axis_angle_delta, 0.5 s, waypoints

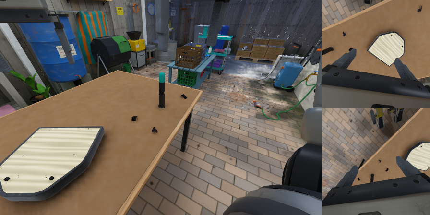R 323 -244 451, 0 1 -100, 8 100 1, 110. L 505 34 410, -1 0 -100, 8 100 0, 110. Base. Head -32 36. Camera 116 -47 493, 68 -43 -59, -53 -85 0

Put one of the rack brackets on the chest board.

right position: 2.6 4.2 0.1; rotation: -0.03 -0.06 1.00 7.3
left position: -1.0 6.3 0.2; rotation: 0.00 -0.09 1.00 7.2
base: 0.6 0.0 4.0
